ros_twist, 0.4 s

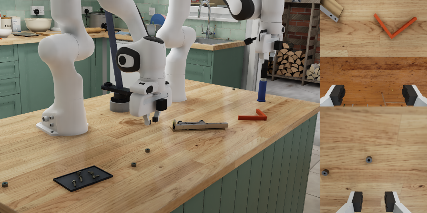R 442 -316 877, 1 0 -100, -3 100 0, 30. L 607 251 1054, 0 0 -100, 0 100 0, 80. Camera 1260 -1361 1295, -58 77 -27, 79 61 3

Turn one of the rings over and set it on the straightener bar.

right_twist: {linear: {x: -0.012, y: -0.019, z: -0.136}, angular: {x: 0.00, y: 0.00, z: 0.00}}
right_gripper: {position: 0.030}
left_twist: {linear: {x: 0.000, y: 0.000, z: 0.000}, angular: {x: 0.00, y: 0.00, z: 0.00}}
left_gripper: {position: 0.080}
